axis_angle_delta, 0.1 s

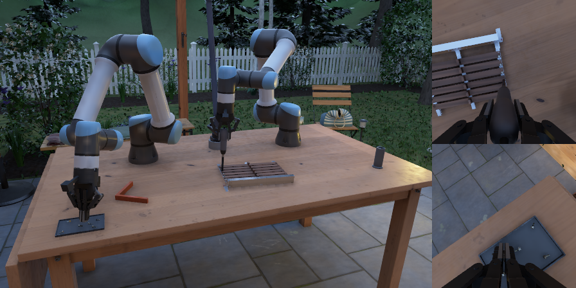R 635 -674 58, 29 -14 -95, -58 -81 -6, 2. L 349 -91 185, 1 -4 -100, -33 -94 3, 34. Camera 1639 -570 612, -90 31 -32, 32 95 1

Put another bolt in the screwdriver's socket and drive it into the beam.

right position: -0.6 2.8 0.5; rotation: 0.54 0.84 0.05 5.9; gripper: 0.0
left position: 0.5 1.4 -0.1; rotation: -0.93 0.37 0.00 4.9; gripper: 2.4
